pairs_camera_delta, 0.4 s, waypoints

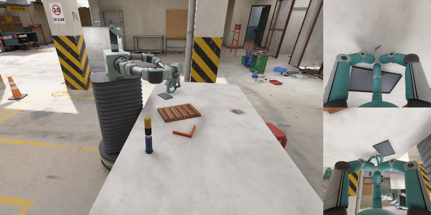R 102 -188 1476, -4 46 89, -89 -42 17, 14, tips 0 -15 133, 13 7 133, -13 8 133. L 96 -155 1773, 14 89 44, 98 -7 -17, 12, tips 0 14 132, 12 -7 132, -12 -7 132. Base. Camera 702, 0 -88 -47

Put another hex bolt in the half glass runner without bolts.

R: position x=+0 y=+0 z=+0 grip=+1 thumb thumb_x=+0 thumb_y=+1 thumb_z=+0 index index_x=+0 index_y=+0 index_z=+0 middle middle_x=+0 middle_y=+0 middle_z=+0 | L: position x=+28 y=-4 z=+18 rotation rx=+0.3 ry=+0.1 rz=-0.1 grip=-1 thumb thumb_x=+0 thumb_y=+0 thumb_z=+0 index index_x=+0 index_y=+0 index_z=+0 middle middle_x=+0 middle_y=+0 middle_z=+0 | base forward=+0 left=+0 turn_left=+0.0
